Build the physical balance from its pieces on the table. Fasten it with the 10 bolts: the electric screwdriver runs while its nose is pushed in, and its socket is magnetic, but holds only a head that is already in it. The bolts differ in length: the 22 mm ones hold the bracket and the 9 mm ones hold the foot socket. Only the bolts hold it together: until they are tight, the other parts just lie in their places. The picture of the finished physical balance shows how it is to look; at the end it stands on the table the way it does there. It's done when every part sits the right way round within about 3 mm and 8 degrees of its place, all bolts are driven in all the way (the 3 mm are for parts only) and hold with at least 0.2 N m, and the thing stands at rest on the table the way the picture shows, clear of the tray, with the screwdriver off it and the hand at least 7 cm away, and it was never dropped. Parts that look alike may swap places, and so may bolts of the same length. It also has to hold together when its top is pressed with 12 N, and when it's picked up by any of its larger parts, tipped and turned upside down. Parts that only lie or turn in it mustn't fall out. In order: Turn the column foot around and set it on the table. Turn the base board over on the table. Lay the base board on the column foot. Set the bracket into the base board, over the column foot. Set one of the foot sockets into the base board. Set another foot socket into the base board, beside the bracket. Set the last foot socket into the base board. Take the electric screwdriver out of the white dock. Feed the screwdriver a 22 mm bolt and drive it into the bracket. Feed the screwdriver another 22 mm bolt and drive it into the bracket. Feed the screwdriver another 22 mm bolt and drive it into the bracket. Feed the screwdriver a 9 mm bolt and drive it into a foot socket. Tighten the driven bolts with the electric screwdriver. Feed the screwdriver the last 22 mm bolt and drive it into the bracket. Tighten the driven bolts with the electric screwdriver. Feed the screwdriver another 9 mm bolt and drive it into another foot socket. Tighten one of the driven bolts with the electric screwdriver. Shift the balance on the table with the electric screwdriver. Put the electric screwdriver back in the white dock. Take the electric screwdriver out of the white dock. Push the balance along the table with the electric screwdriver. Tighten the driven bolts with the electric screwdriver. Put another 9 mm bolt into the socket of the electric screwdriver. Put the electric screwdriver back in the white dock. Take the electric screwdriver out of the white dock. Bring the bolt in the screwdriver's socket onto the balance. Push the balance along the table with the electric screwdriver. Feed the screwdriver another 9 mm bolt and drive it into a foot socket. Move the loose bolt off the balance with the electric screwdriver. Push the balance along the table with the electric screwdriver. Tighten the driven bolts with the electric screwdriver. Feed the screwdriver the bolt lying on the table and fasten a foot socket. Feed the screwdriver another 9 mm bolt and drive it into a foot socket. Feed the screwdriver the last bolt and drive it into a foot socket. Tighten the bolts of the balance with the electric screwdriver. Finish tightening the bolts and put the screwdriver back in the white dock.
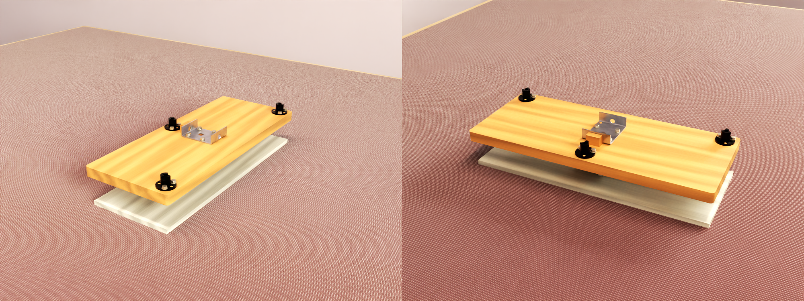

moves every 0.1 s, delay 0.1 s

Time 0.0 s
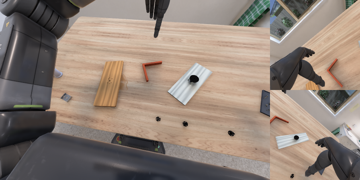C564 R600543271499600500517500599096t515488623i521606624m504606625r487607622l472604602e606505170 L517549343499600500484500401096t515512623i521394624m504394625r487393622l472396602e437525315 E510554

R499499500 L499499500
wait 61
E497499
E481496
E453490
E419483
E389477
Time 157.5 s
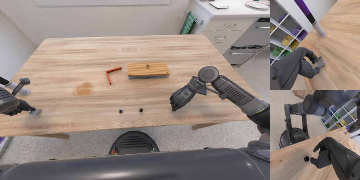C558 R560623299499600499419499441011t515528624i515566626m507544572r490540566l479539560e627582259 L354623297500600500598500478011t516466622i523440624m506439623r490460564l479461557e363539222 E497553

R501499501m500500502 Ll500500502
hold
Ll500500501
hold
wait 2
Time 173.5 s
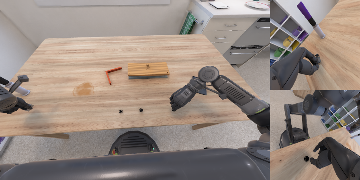C558 R560623299499600499419499441012t515528624i515566626m507543574r490540566l479539560e627582259 L357617297499600499597501476000t516460624i524449626m507448625r490457556l478458551e363538221 E497553

L543494519501509501500
L550497522501510500500
L553498522502511500500
L553499522502511501500
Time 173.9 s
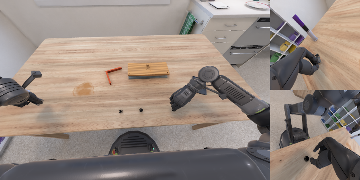C558 R560623299499600499419499441012t515528624i515566626m507543574r490540566l479539560e627582259 L375614305499600501593502464000t516460624i524449626m507448625r490457556l478458551e362549230 E497553

L553499523502511501500
L552499523502510500500e508541540
L552499522501510500500
L552499522501511501500
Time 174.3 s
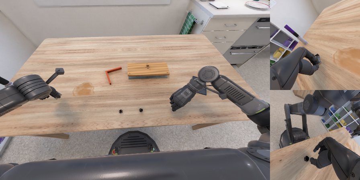C558 R560623299499600499419499441012t515528624i515566626m507543574r490540566l479539560e627582259 L394614313498600504588504452000t516460624i524449626m507448625r490457556l478458551e363562241 E497553

L552499522502511501500
L552500522502511501500
L551500523502511500500e528524542
L550499523501511500500
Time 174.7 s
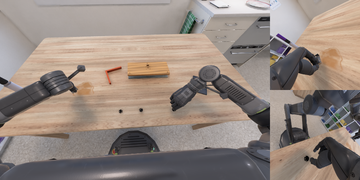C558 R560622299499600499419499441012t515528624i515566626m507543574r490540566l479539560e627582259 L415613322497600506579506439000t516460624i524449626m507448625r490457556l478458551e372576258 E497553

L550499523502511500500
L550500521502510501500
L551499521502510501500e535511537
L551499520502511501500
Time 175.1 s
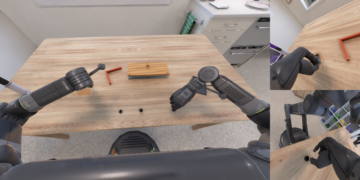C558 R560623299499600499419499441012t515528624i515566626m507543574r490540566l479539560e626582259 L435613331498600509569508428000t516460624i524449626m507448625r490457556l478458551e384584274 E497553

L552500521502511501500
L552501521502511501500
L552500521502511501500e538501529
L551499521502511501500
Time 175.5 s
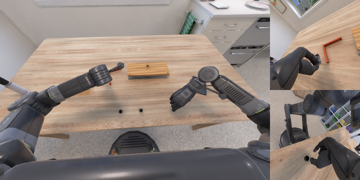C558 R560623299499600499419499441012t515528624i515566626m507543574r490540566l479539560e626582259 L456614340497599511558510419000t516460624i524449626m507448625r490457556l478458551e400588287 E497553

L551498521502510501500i498507498
L551498521502510501500
R499499499 L551499520502511501500e540494519
L550499521502511501500i498508497
